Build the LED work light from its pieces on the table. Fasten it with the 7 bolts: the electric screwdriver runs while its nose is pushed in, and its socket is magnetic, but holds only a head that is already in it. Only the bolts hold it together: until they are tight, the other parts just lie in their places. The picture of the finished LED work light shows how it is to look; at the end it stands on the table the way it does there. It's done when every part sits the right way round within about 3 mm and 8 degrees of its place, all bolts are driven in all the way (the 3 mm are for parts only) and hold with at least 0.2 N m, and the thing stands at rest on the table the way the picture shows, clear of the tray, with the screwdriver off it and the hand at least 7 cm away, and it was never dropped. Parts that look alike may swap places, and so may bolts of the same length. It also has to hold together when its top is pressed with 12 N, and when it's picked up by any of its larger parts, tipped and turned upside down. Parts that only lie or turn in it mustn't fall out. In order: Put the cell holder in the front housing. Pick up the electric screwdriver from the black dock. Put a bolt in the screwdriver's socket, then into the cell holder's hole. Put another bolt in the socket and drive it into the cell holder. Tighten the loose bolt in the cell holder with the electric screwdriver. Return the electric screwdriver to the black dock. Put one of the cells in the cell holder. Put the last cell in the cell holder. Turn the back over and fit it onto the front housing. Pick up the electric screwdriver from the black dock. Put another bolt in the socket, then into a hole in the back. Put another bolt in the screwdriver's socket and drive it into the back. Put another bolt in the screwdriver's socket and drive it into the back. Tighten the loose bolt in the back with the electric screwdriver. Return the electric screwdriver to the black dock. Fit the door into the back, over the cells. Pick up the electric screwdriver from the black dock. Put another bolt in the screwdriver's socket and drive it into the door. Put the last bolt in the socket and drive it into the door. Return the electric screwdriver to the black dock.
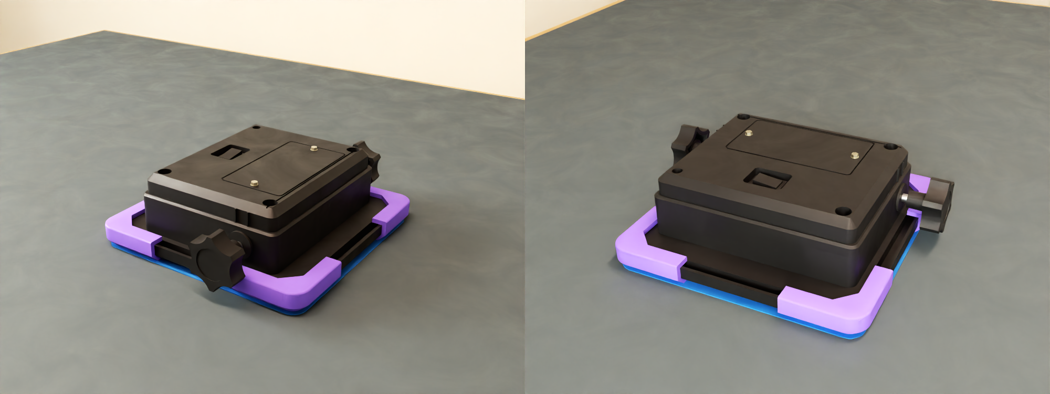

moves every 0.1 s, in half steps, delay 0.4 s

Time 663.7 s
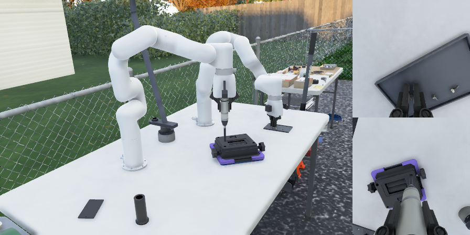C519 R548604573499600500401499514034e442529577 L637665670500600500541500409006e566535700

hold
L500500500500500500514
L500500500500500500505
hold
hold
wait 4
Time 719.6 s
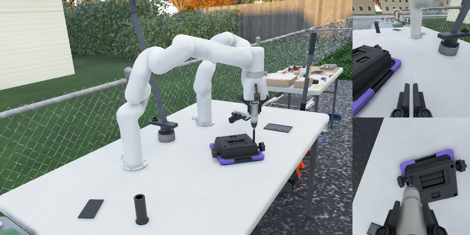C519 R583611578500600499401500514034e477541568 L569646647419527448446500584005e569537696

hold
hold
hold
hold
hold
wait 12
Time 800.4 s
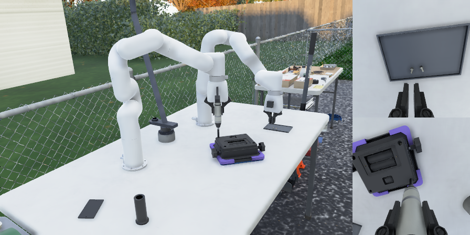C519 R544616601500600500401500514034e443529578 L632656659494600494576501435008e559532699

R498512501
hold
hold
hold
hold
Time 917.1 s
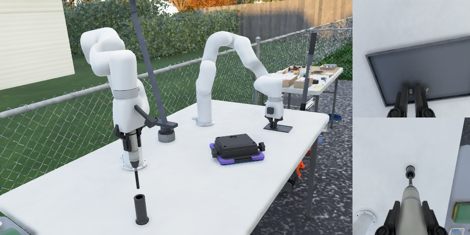C519 R456596468500600498439499420034e425529571 L635666662500600501570501429011e567535699

hold
hold
hold
hold
hold
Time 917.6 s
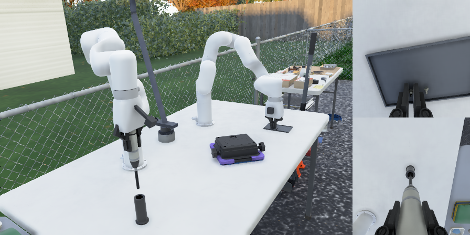C519 R456596468500600498439499420034e425529571 L635665662500600501570501429006e567535699

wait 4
L500498500
L501496502
L501492502
L501490504
L504488507
L509494514
L509500516
L506508511
L506510504
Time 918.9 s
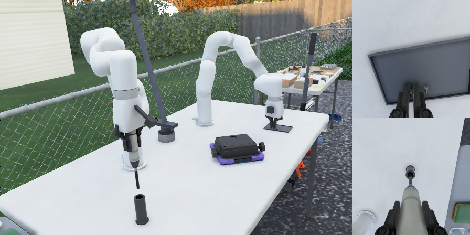C519 R456596468500600498439499420034e425529571 L635664663500600501570501429006e566535699

L503510501
L502506499
hold
hold
hold
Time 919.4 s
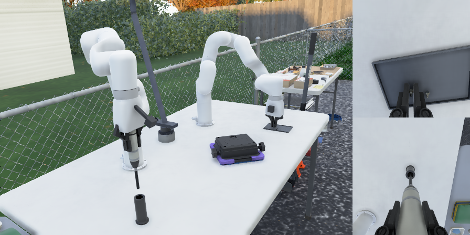C519 R456596468500600498439499420034e425529571 L637665665499600501570501429006e567535700

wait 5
L500500500500500500514
L500500500500500500505
hold
hold
hold
hold
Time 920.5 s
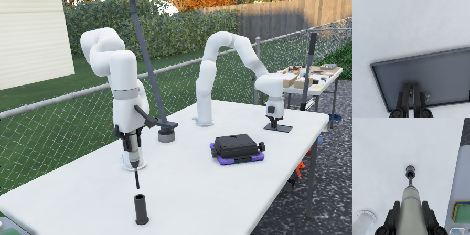C519 R456596468500600498439499420034e425529571 L637665665500600501570501429006e567535700

hold
L501498502
L500492500
L497484499
L494478494497500503503
L489476491494500506500
L487478487490500508500
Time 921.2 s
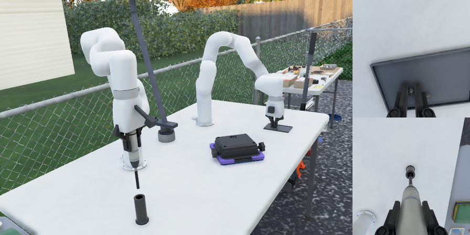C519 R456596468500600498439499420034e425529571 L637665666499600501570501429011e567535700

L487486487492502507495
L491494492494500506500
L497498497497500503500
hold
hold
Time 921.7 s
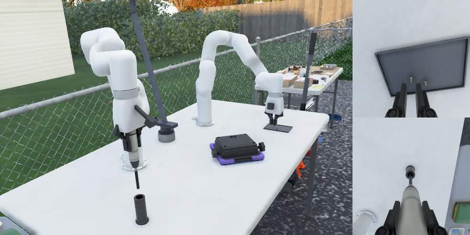C519 R456596468500600498439499420034e425529571 L634660663496600496570500428014e563534700

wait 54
L500502500
L500508500
L500514500
L499522498500498500500
L499522498
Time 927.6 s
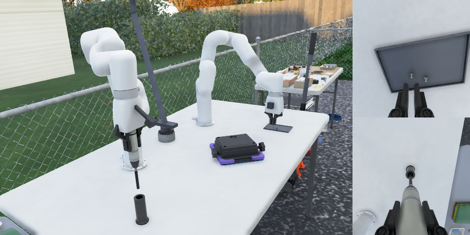C519 R456596468500600498439499420034e425529571 L634659663494600494570500428008e563533701

L500520500
L503512501
L500510500
L499508498
hold
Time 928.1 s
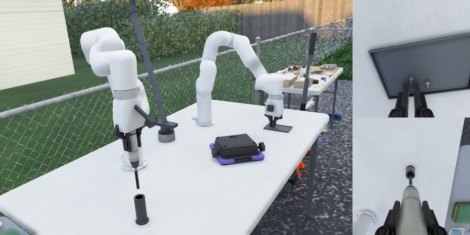C519 R456596468500600498439498420034e425529571 L634664662494600494570500429008e566535700

L500504500
hold
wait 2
L500504500500500500495
hold
hold
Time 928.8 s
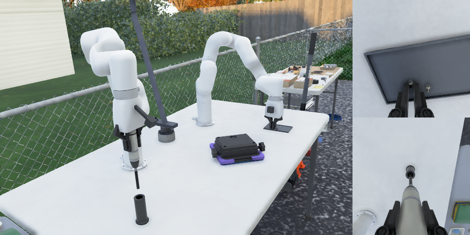C519 R456596468500600498439499420034e425529571 L634666662494600494570500429008e567536700

hold
hold
hold
hold
hold
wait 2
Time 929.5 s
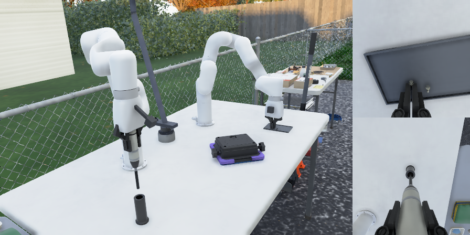C519 R456596468500600498439499420034e425529571 L634666662494600494570500429002e567536700

hold
hold
hold
hold
hold
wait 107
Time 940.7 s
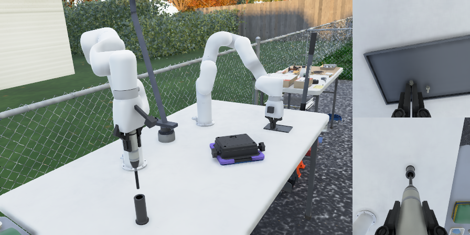C519 R456596468500600498439499420034e425529571 L634666662494600494570500429002e567536700

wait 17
R503498501 L498502501
R506496506 L498498501
R515496514 L497494499
R530494528 L497482499500504500500
R547492546 L497472499500510500500
R563488561 L496470499500522500500
R572488571 L489476497501536502500
R579490579 L482480497500552500500
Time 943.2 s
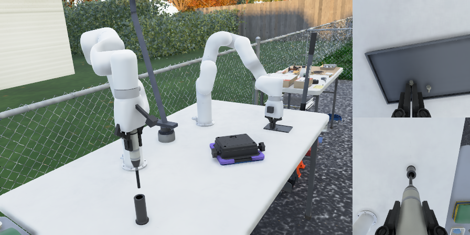C519 R457596469500600498439498421034e425529572 L634665662494600494570500429002e567535700

R576488582 L479486494500562500500
R573490587 L475492496501568502500
R571492588 L477492493501572502500
R566494585 L476492497500570500500
R567492587 L477490495500572500500
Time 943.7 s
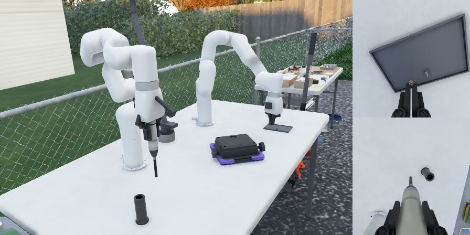C519 R475594487500600498439498420034e417531579 L631659662493600496546500411002e561533700

R568490589502500499500 L475492496500572500500
R568492589 L475492496500574500500
R566490590 L473494494500574500500
R564494590 L475494496500570500500
R563494589 L473494494500570500500
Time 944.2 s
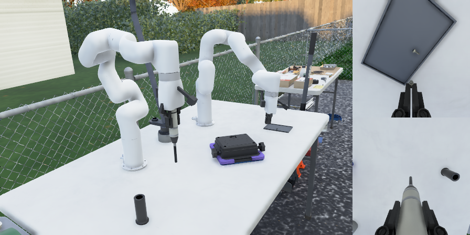C519 R490592507500600498439498420034e414532583 L625657661491600501491500400002e557532700

R561496587 L473494494500570500500
R559496588 L472492492497572499500
R557496589 L472492492493570498500
R560496592 L469492489486568496500
R561494594 L470494491477564495500
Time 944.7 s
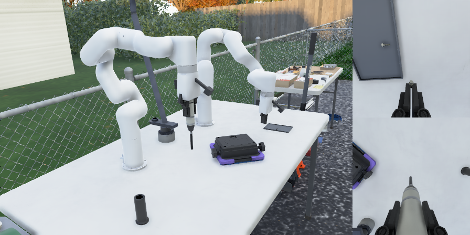C519 R507591531500600498439498421034e414532583 L619655659494600506432500427002e551530699

R561496594 L467494490466558494500e439498501
R558496592 L467492490459554497500
R556496593502500499500 L465490489452550501500
R556496593 L463490489448546507500
R555496596 L460488486445546512500
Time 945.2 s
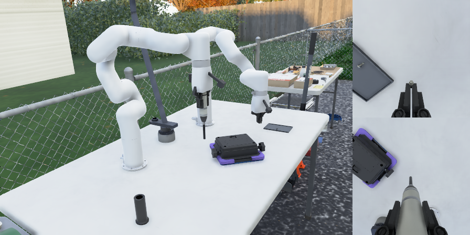C519 R522590554500600498439498421034e419531582 L611653657499600499402499480002e539529698

R553496596 L457486485446548514500
R555500596 L451484485446548520500
R553506596 L445486487449546525500
R554506600 L441486488451546529500
R552504601 L434486486454548532500
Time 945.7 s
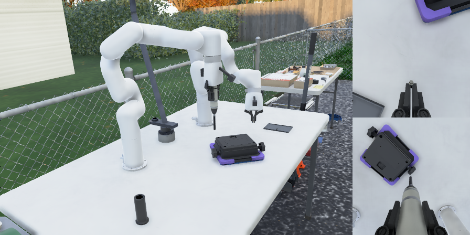C519 R537590578499600499439499421034e431529580 L601651654488591460403498525002e532529702

R547504598 L428488486458548537500
R546506601 L422490486463546540500
R544506601 L427494489470538535500
R542510602 L435498490477532531500
R537514599 L458500493486522521500
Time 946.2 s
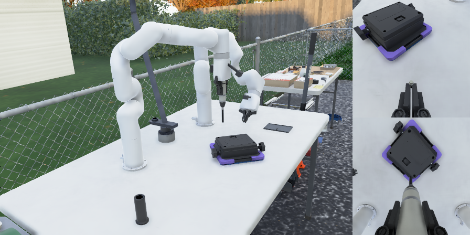C519 R551591604500600499439499421034e448529577 L587647650451561438422500562002e548529702

R536510596502500499500 L477500495493512511500
R528510585 L491500499497506505500
R521506565
R512502542
R507500521
